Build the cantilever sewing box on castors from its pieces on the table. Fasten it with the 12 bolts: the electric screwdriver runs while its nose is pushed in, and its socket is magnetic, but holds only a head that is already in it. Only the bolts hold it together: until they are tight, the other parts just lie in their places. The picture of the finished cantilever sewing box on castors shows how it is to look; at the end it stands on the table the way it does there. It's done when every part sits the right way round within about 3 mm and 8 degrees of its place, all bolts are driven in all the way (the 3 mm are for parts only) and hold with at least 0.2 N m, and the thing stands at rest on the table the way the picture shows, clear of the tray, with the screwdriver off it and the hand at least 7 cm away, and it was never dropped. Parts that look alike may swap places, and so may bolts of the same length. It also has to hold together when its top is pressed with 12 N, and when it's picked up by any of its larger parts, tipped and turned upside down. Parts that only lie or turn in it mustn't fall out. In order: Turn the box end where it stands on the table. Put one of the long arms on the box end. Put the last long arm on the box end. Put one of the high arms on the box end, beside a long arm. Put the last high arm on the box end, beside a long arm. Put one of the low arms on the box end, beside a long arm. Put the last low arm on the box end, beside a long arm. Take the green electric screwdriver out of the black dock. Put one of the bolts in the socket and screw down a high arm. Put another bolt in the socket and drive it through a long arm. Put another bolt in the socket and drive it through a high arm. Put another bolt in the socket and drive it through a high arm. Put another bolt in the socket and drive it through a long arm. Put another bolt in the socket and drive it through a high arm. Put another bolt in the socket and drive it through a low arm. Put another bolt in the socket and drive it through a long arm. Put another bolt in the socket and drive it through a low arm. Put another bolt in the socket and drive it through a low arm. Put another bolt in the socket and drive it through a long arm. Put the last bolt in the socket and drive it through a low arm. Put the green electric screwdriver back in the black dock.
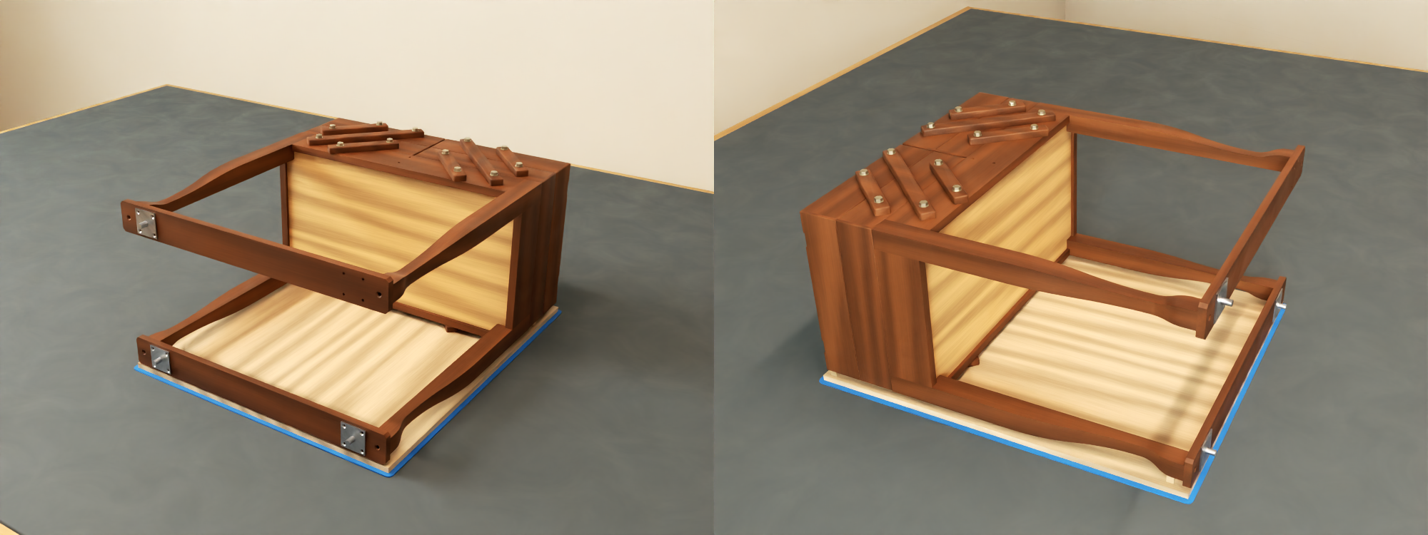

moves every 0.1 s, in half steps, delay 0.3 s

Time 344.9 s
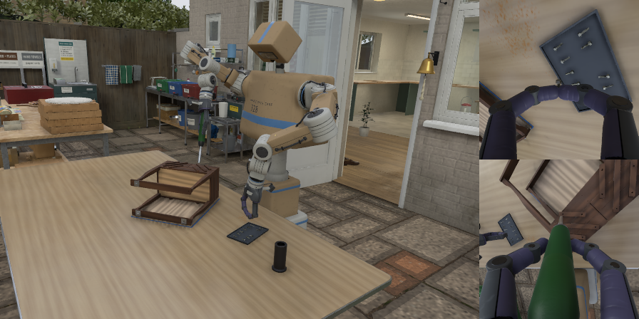C515 R462578644495592460460535585023t500480645i500520646e441494716 L511642572483595526547531418000t500506629i500493630e568546541

R536512481483470508500 L485484516527450491500
R535518483482470510500 L486484517530452491500
R538526479480468508500 L486484517531452489500
R537530472480468508500e479562484 L486484517532452488500
